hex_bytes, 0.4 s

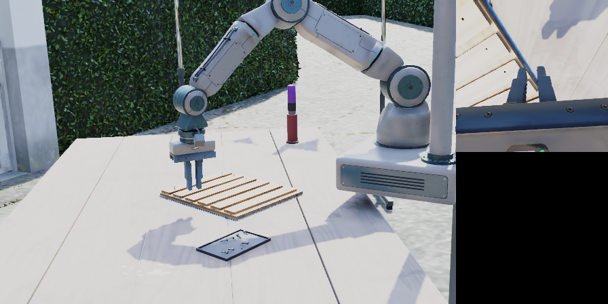R -111 498 1604, -2 100 5, -94 0 -35, 14. Base. Camera 574, -1 25 97, 100 4 0

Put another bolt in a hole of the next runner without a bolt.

C1A7BD7F17CDAD5952DF5800800800
